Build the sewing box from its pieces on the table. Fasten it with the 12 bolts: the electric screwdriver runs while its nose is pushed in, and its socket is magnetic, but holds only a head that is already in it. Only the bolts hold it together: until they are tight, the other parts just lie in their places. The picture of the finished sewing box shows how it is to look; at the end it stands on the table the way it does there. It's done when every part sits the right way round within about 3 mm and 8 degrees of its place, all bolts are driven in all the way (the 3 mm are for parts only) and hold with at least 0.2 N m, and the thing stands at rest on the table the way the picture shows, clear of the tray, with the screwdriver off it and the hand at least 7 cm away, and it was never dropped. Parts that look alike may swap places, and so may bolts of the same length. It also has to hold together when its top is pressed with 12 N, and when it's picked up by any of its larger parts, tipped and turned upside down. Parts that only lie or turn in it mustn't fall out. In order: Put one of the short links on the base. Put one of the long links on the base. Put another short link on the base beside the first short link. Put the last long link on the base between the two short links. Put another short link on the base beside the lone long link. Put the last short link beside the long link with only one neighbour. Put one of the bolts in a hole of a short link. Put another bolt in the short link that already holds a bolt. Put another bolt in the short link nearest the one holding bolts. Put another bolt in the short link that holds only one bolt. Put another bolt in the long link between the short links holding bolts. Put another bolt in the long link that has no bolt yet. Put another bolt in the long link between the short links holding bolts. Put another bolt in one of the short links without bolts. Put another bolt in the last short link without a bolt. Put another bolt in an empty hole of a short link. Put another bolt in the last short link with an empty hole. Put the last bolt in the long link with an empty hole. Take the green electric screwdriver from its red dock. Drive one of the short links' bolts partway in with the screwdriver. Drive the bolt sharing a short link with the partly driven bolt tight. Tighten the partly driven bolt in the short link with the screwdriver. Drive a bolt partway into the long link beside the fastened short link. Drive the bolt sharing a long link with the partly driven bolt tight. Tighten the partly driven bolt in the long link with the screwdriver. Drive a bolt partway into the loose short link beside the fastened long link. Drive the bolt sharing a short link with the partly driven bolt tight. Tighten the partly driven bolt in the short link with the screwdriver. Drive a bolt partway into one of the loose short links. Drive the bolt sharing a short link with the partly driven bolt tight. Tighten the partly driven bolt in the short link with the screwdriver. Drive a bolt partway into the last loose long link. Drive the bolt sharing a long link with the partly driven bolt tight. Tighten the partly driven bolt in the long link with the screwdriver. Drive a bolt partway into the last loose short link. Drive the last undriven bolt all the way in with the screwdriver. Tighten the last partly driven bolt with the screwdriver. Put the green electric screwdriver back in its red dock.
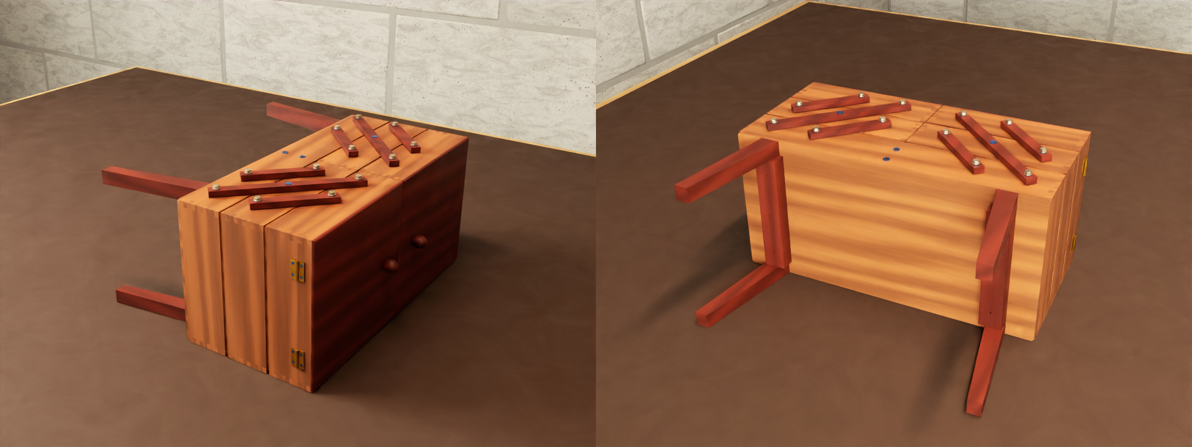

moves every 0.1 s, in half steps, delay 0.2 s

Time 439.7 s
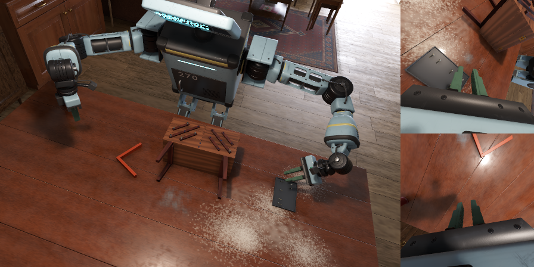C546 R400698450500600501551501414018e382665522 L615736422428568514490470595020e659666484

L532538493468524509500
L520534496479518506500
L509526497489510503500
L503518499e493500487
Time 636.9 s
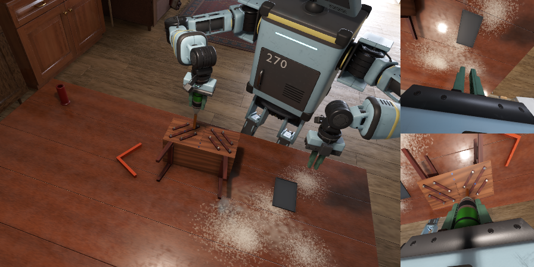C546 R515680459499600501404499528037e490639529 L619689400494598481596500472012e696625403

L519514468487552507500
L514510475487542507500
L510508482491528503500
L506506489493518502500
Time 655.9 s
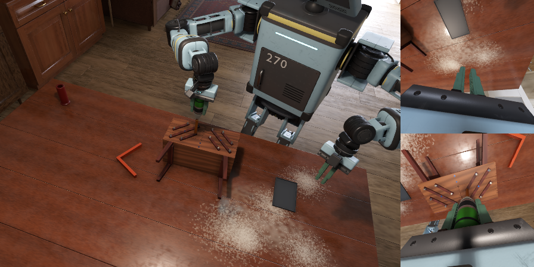C546 R517684456499600501404499529037e491641527 L624694391475594476568499427012e713630411

R500506500
hold
hold
hold
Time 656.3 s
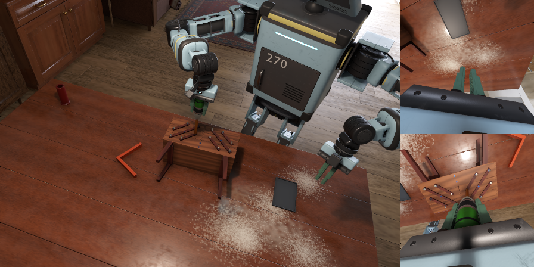C546 R517684456499600501404499529037e491642527 L624694391475594476568499427012e713630411

hold
hold
R500506500
hold
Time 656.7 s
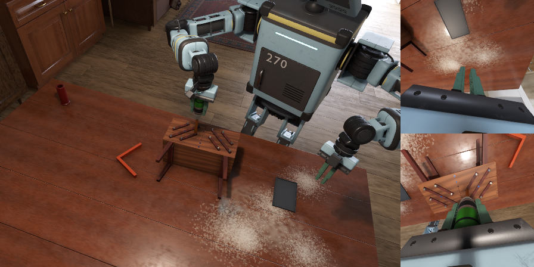C546 R517684456499600501404499529037e491642527 L624694391475594476568499427012e713630411

hold
hold
hold
R502506501
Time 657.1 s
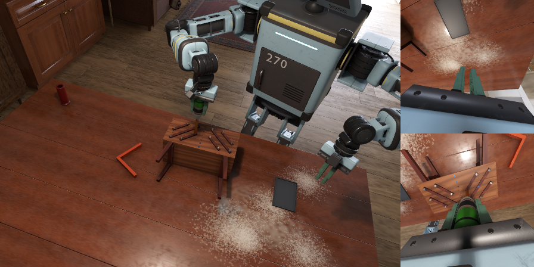C546 R517684456499600501404499529037e491642527 L624694391475594476568499427012e713630411

hold
R500504500
R500500500
R500496500
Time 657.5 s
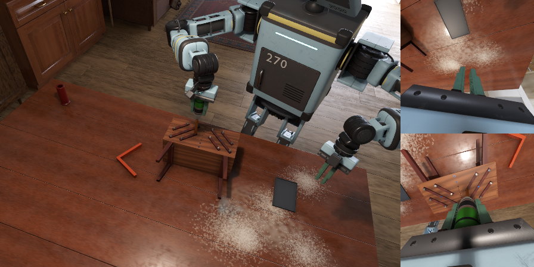C546 R517684456498600501404498529037e491642527 L624694391475594476568499427012e713630411

hold
hold
hold
hold
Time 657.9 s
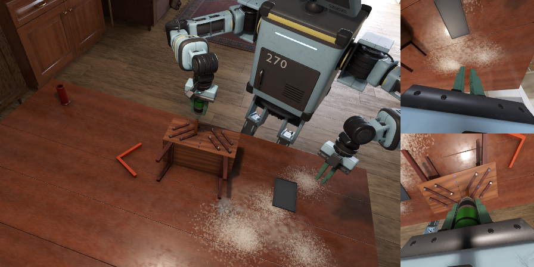C546 R517684456499600501404499529037e491642527 L624694390475594476568499427012e713630411

hold
hold
hold
hold
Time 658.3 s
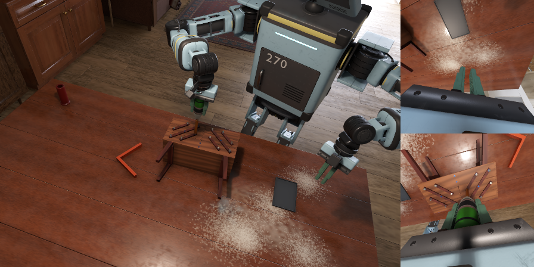C546 R517684456499600501404499529037e491641527 L624694390475594476568499427012e713630411

hold
R500496500
R500490500
R498484499
